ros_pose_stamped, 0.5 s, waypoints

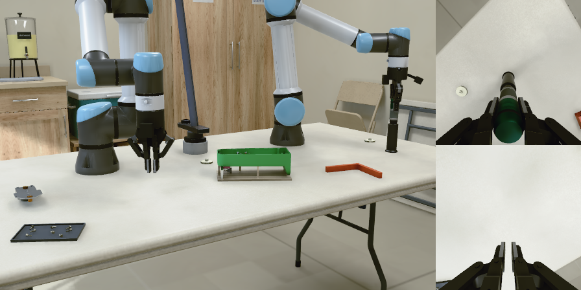R 491 -398 116, 0 0 -100, 61 79 0, 10. L 409 673 187, 0 1 -100, 77 -64 0, 33. Camera 1699 -909 452, -84 50 -21, 51 86 0
right_pose: {position: {x: 0.4913, y: -0.3976, z: 0.1158}, orientation: {x: -0.321, y: -0.947, z: -0.001, w: 0.002}}
right_gripper: {position: 0.0102}
left_pose: {position: {x: 0.4094, y: 0.6733, z: 0.1871}, orientation: {x: -0.906, y: -0.423, z: -0.003, w: 0.003}}
left_gripper: {position: 0.0328}

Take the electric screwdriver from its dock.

right_pose: {position: {x: 0.5365, y: -0.5773, z: 0.1127}, orientation: {x: -0.355, y: -0.935, z: 0.003, w: -0.001}}
left_pose: {position: {x: 0.4094, y: 0.6733, z: 0.1871}, orientation: {x: -0.906, y: -0.423, z: -0.002, w: 0.003}}
left_gripper: {position: 0.0230}
